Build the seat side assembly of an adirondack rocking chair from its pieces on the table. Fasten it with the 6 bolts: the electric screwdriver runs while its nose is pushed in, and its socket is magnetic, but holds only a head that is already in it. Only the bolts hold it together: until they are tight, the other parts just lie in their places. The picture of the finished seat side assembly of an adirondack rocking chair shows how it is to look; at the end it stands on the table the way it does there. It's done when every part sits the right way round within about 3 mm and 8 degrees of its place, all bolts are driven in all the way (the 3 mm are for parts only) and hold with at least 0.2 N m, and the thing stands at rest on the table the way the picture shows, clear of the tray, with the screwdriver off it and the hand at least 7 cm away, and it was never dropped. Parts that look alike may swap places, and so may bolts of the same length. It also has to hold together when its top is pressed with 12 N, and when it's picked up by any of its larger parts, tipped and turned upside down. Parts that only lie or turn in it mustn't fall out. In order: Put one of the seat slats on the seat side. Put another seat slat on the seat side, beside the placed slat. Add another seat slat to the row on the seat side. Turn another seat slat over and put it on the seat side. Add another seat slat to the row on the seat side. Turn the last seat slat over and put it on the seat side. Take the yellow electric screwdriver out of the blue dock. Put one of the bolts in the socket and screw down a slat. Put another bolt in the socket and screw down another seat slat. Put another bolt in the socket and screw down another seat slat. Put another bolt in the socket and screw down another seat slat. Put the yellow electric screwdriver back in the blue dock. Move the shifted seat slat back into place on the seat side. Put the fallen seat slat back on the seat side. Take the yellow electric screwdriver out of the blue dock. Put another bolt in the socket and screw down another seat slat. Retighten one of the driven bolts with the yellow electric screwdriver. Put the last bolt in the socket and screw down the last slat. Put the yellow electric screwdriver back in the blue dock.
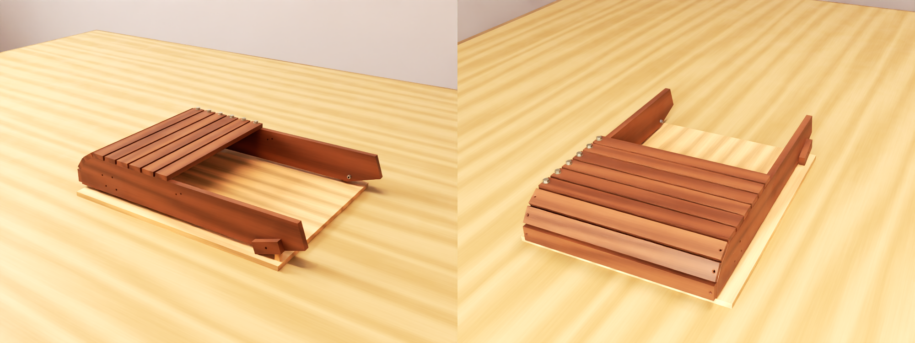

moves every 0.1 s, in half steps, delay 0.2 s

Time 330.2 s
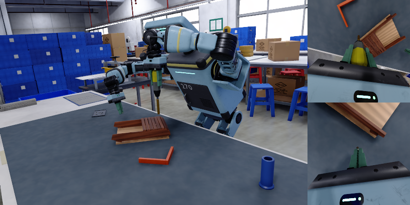C516 R444612594525593473438494422002e449549684 L502554513500600500433500575033e573514488

R566490406474506473500
R567486406471506471500
R566490408471506469500
R562492409468506468500e499546457
R562490409468504466500
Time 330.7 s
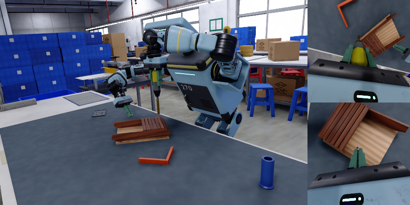C516 R463609568545575451432493427002e446555672 L502554513500600500433500575033e573515488

R562486409468504466500
R562486407468504464500
R560484407468504464500
R558484410470504466500
R556486410471504469500e538578430
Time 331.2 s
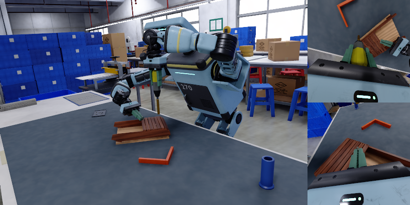C516 R480605543562540433428496431002e448572658 L502554513500600500433500575033e573515488

R555490416476502475500
R555492425481502478500
R551496436487502486500
R548500447
R538502459498500498500
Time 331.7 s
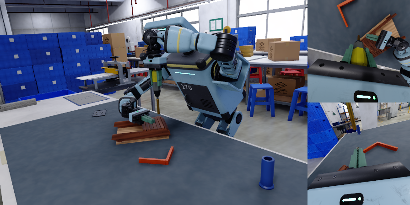C516 R497602519567506426426500433002e460593636 L502554513500600500433500575033e573515488

R526502470
R513500485
hold
R500500502
hold
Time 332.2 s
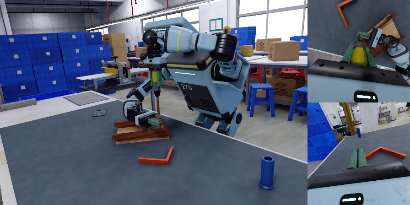C516 R503602512567505426426500433002e464595630 L502554513500600500433500575033e573515488

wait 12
L500498500
L500508498
L502520498
L503526497
L503526497
